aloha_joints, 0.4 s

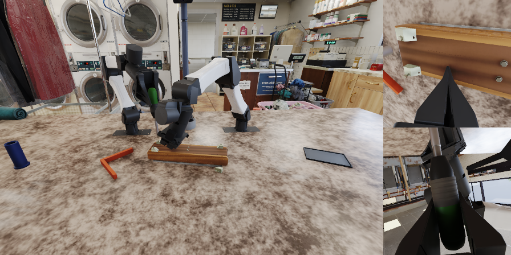R joints 36 -44 131 26 88 -1, 286 -126 985, 71 57 -41, -62 78 1, 33. L joints 44 40 66 62 70 23, 330 -65 821, -11 -38 -92, 36 85 -39, 0. Camera 922 -11 1167, -91 4 -41, 5 100 -1
[0.767, 0.707, 1.158, 1.082, 1.216, 0.407, 0.00, 0.631, -0.761, 2.294, 0.461, 1.527, -0.009, 0.43]

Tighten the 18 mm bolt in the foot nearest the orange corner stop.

[0.767, 0.707, 1.158, 1.082, 1.216, 0.407, 0.00, 0.405, -0.684, 2.264, 0.412, 1.380, 0.008, 0.30]
